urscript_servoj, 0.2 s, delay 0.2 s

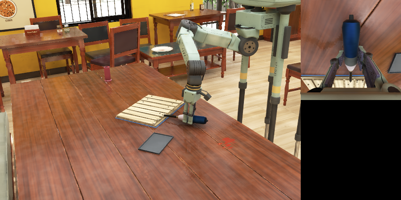R joints 16 109 -107 94 -76 77 -52, 722 235 34, 6 -8 -99, 82 57 1, 37. Torso joints 606. Base. Camera 1398 1372 690, -36 -85 -39, -91 41 -5
servoj([0.2856, 1.9033, -1.8604, 1.6351, -1.3301, 1.3378, -0.9042])
rq_move(177)
set_torso([0.606])
set_base([0.000, 0.000, 0.0000])

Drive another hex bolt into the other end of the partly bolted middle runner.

servoj([0.2917, 1.9005, -1.8592, 1.6302, -1.3289, 1.3379, -0.9131])
rq_move(213)
set_base([0.000, 0.000, -0.0004])
